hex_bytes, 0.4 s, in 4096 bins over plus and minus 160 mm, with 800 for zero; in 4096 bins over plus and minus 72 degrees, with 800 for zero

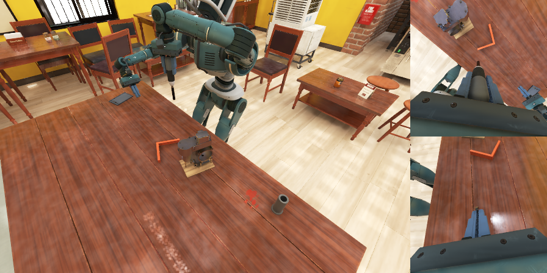R -421 625 1013, 43 77 -48, -66 -9 -74, 3. L -150 352 770, 0 100 -2, -95 1 30, 30. Base. Camera 766, 0 70 72, 100 -1 0

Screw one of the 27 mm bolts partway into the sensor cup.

C5F76E9A67D29A3849FFE51FA7175C8048005ADFEE800800800
